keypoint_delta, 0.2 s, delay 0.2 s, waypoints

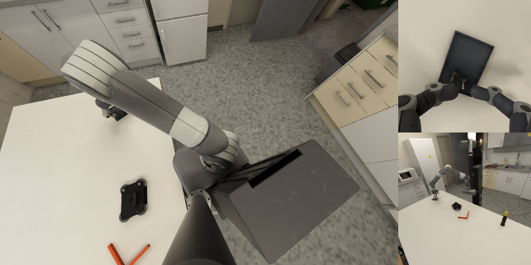R -502 718 436, -7 100 4, 49 0 87, 18, tips 0 -22 158, 30 125 157, 0 19 161, -30 125 157. Base. Head -30 68. Camera 757, 0 93 37, 100 0 0

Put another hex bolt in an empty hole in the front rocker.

R499509501502500505498500497t500499500i500500500m500500500r500500500 B500500499
